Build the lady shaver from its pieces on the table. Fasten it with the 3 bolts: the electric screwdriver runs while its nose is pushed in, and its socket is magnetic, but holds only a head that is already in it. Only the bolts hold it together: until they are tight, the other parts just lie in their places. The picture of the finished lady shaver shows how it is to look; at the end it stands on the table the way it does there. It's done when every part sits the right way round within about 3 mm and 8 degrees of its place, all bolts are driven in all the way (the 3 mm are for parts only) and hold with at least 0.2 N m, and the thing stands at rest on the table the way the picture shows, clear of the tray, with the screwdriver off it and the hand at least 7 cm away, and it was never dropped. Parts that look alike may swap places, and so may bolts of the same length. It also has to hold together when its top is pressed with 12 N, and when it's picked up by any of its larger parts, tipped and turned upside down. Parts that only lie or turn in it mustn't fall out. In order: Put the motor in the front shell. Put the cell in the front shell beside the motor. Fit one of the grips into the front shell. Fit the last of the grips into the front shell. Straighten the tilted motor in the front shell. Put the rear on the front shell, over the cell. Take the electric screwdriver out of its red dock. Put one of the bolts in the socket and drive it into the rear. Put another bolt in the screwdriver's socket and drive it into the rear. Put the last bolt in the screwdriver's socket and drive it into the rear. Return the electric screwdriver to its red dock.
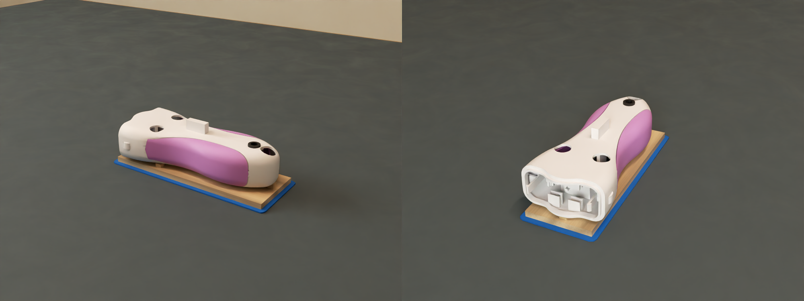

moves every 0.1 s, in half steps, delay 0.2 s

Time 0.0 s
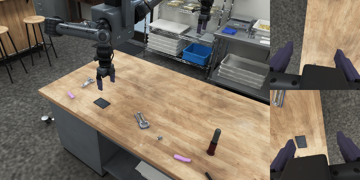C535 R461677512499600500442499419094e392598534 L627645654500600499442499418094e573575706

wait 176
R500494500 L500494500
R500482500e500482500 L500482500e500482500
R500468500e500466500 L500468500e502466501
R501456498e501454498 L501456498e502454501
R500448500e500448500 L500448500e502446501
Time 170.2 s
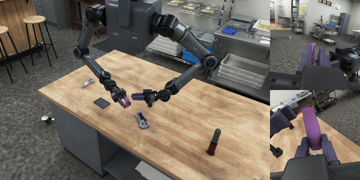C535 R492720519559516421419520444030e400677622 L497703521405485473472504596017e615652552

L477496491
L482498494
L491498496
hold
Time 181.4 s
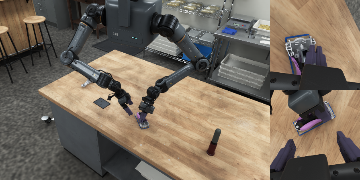C535 R498735527549587500501499400094e397659559 L513754516464584459408461501004e607662563

L497502500501500491500
L497502500503500492500
L497502500503500492500
L497502500503500492500
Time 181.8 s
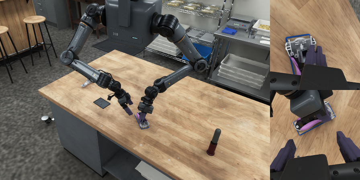C535 R498735527549587500501499400094e397659559 L513755516470587460406467500004e605664563

L497502500503500492500
L497502500501500496500
hold
hold
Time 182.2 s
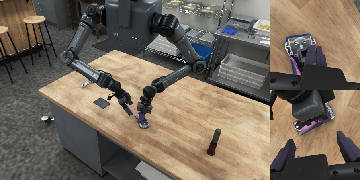C535 R498735527549587500501499400094e397659559 L513755516475589463404473499004e603666562

hold
hold
hold
hold
hold
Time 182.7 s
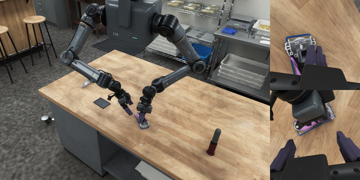C535 R498735527549587500501499400094e397659559 L513755516475589462404473500004e602666563

hold
hold
hold
hold
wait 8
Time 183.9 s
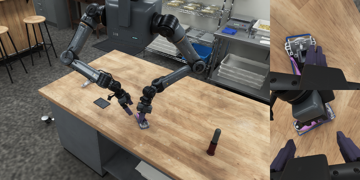C535 R498735527549587500501499400094e397659559 L513755516475589462404473500004e602666563

L499502502500500500514
L499502502500500500505
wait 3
L506504499
L497500500500500500505
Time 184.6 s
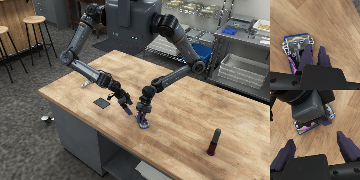C535 R498735527549587500501499400094e397659559 L511754516475589462404472500017e602666563

L499494502
L502484501
L503472500
L501466498
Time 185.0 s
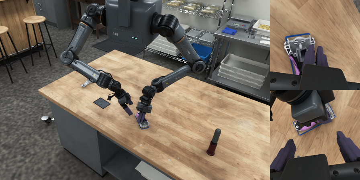C535 R498735527549587500501499400094e397659559 L512754516475589462404473500008e602666563

L500468500
L500476500
L501488498
hold
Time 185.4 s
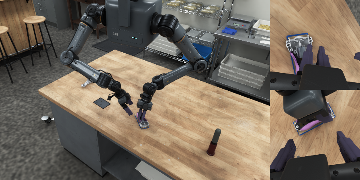C535 R498735527549587500501499400094e397659559 L513748516475589462404473500014e605664562

hold
hold
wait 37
L500500500503498500516
L503502500507496497500
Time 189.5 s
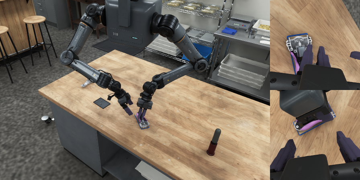C535 R498735527549587500501499400094e397659559 L513746516475589462404473500014e605664562

L505502496511494495500
L512504494516490492500
L515506493520486490500
L515506493523484489500
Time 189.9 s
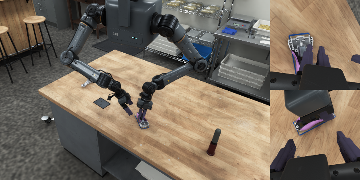C535 R498735527549587500501499400094e397659559 L514746515479592467403476494015e605664562

L515506493527484487500
L517506493527484487500
L518506496525484489500
L515504496523488489500
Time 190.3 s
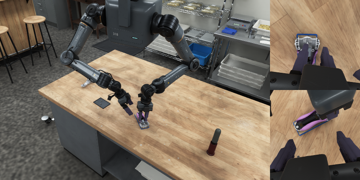C535 R498735527549587500501499400094e397659559 L517748514491598482403487479030e595670573

L512502494517490490500
L509502494512494494500
L505502496508496496500
L500500500
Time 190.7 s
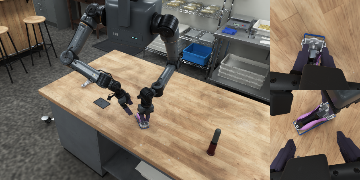C535 R498735527549587500501499400094e397659559 L521749513499600497405498468030e571677587

hold
hold
hold
hold
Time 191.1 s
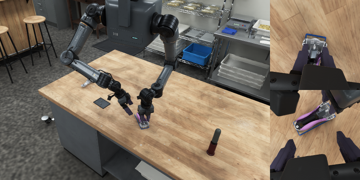C535 R498735527549587500501499400094e397659559 L521749513500600500406500467030e566678587

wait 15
L500500500500500500496
L498504499501500496500
L498510499504500488500
L498516499506500485500
L496520499507500483496
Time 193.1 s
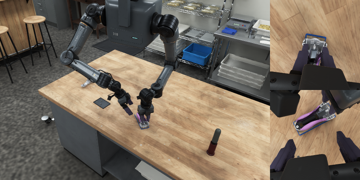C535 R498735527549587500501499400094e397659559 L521749513501600500405501467030e567679586

L494516501504500483500
L497510500504500488496
L500506500503500492500
L499504502501500498496
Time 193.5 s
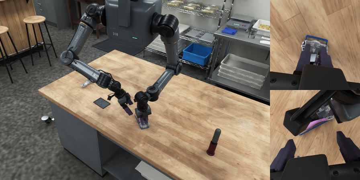C535 R498735527549587500501499400094e397659559 L520753513514599504406514468022e570681576

L500504500500500500500
L503506500
L503508500
L503510500
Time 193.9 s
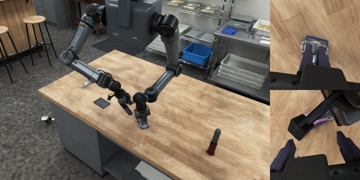C535 R498735527549587500501499400094e397659559 L520754513517598505407518468014e569682574

L503512500
L502510501500500500503
hold
L502502501
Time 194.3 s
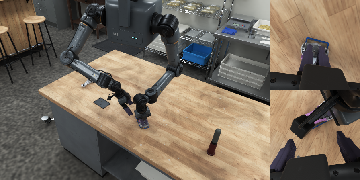C535 R498735527549587500501499400094e397659559 L521756513517598505407518468014e570682573

L500500500500500500496
L500500500
hold
hold
